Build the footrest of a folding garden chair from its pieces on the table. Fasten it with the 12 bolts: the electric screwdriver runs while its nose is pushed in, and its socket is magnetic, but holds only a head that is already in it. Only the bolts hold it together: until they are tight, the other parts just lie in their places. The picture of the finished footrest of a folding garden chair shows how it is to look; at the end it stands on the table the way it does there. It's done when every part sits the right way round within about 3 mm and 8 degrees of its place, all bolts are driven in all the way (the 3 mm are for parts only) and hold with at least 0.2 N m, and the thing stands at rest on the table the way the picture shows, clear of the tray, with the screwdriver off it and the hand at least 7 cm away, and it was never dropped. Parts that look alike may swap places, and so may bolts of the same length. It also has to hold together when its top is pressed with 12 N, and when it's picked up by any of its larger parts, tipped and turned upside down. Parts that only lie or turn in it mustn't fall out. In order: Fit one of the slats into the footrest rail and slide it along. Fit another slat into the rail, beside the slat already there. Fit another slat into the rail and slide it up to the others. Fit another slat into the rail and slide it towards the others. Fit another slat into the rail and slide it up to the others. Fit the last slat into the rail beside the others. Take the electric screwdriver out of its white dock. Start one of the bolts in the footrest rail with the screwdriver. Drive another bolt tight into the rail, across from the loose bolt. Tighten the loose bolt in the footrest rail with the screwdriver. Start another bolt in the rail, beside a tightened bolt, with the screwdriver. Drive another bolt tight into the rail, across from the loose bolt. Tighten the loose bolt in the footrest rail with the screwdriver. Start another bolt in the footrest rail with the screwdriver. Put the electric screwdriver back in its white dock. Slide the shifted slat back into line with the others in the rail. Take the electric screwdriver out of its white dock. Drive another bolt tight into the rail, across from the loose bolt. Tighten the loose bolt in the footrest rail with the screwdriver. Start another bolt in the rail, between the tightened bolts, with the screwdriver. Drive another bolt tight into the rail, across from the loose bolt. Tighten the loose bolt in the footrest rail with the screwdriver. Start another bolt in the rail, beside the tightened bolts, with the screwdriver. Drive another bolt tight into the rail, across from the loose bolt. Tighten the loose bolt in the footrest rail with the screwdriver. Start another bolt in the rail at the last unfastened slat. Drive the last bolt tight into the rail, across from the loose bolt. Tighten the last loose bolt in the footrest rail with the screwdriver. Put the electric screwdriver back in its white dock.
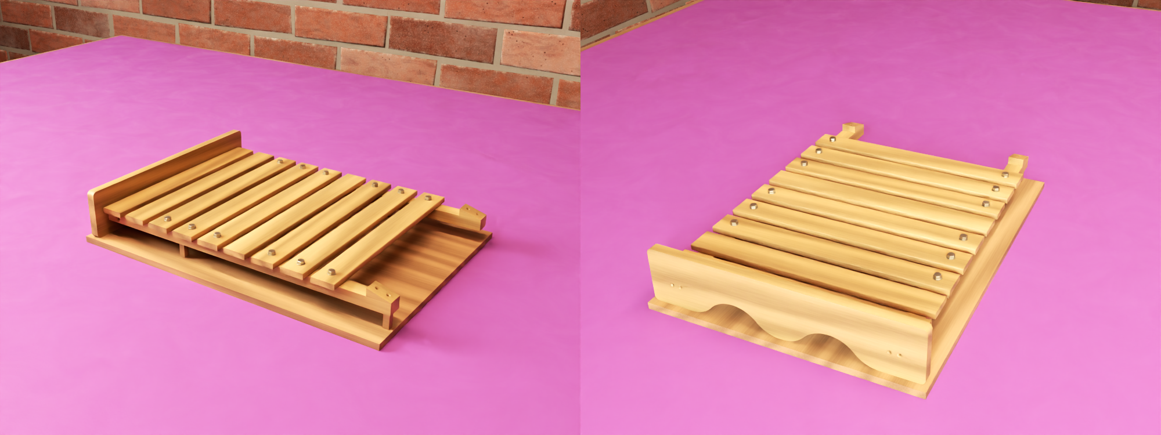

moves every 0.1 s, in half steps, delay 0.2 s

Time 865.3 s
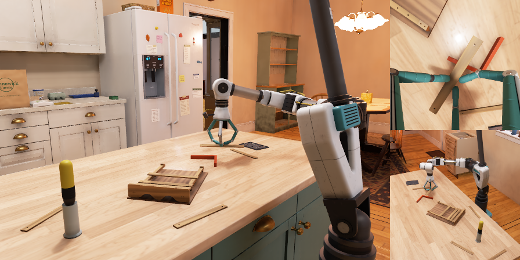C511 R524589588501600499519501598021t500481667i513509666m487509666e607534602

R395500424501504502500
R396504429501504502500
R403510433501504502500
R407516435
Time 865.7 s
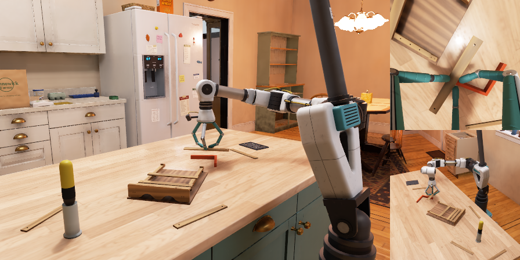C511 R508589577501600499522501598021t500481667i513509666m487509666e593532597

R414520440500502503500
R418524442500502503500
R431522451
R446518462501502502500
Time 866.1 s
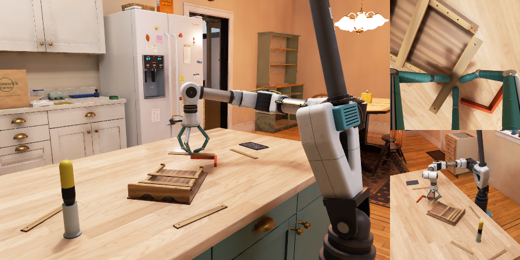C511 R490593565500600499524501597021t500481667i513509666m487509666e574533585

R468510475
R484504487
hold
hold
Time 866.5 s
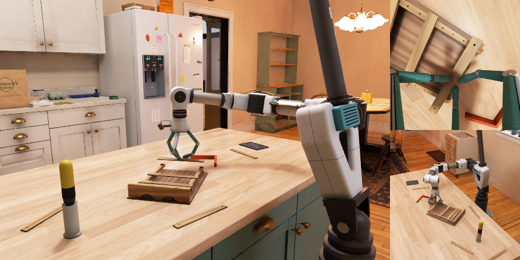C511 R481596559500600499524501597021t500481667i513509666m487509666e567534580

hold
hold
hold
hold
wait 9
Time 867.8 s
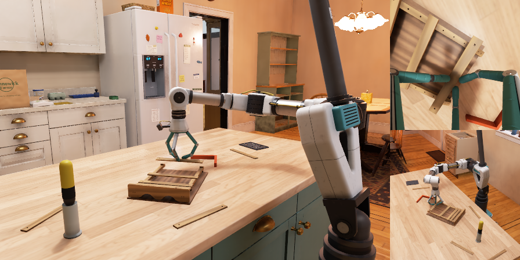C511 R481596559500600499525501597021t500481667i513509666m487509666e567534580

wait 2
R502508496
R502524493
R505534493
R503534495
R503526495
R502518496
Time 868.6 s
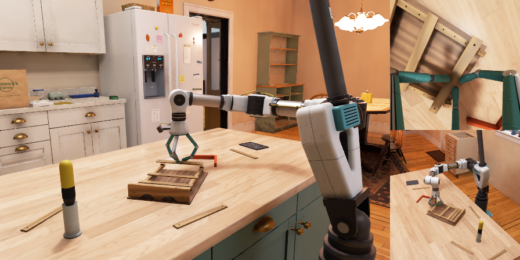C511 R481600559500600499525501597021t500481667i513509666m487509666e568536580

R502512496
hold
hold
hold
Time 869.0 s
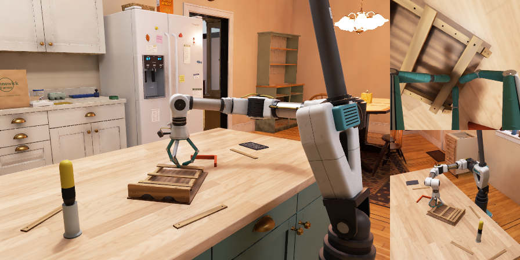C511 R482603558500600499525501597021t500481667i513509666m487509666e568538580

hold
R500498497
hold
Ri500498500m500498500
Rt500500499i503500501m497500501
Rt500497500i506502501m494502501
Ri506502501m494502501
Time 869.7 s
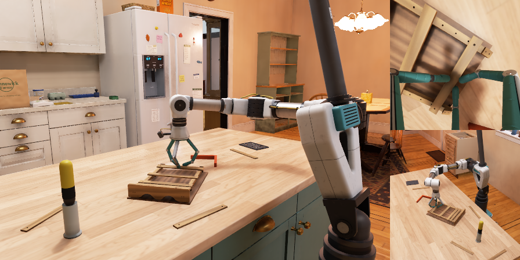C511 R482604558500600499525501597021t500481667i513509666m487509666e568538580

Rt500497501i504502501m496502501
hold
hold
hold
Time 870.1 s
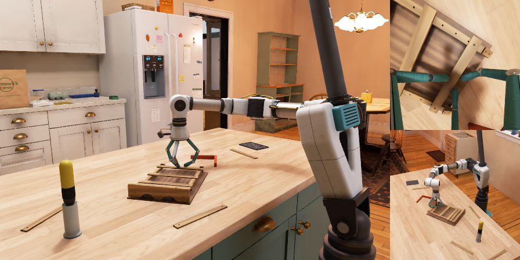C511 R482604558500600499525501597032t500477668i520511667m481511668e568538580

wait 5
R500492497
R500484497
R502478499493500501500
R502478499481500503500
R501486502467500508500
R503496503451500511500
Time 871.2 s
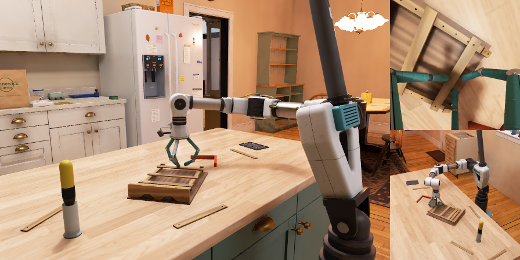C511 R482601558499600497524503597032t500477668i520511667m481511668e569537581

R503502503441500514500
R504506505437502515500
R501508504438502517500
R501510504442500516500
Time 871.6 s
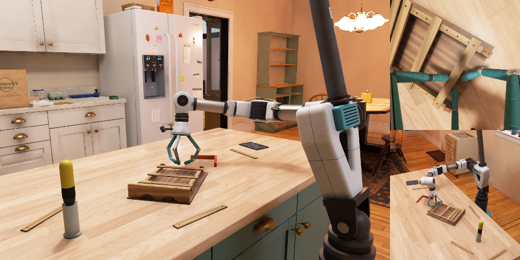C511 R481601557494595470523531592032t500477668i520511667m481511668e575547585

R500512503452500512500
R500514500468500509500
R499514496481500506500
R499516493
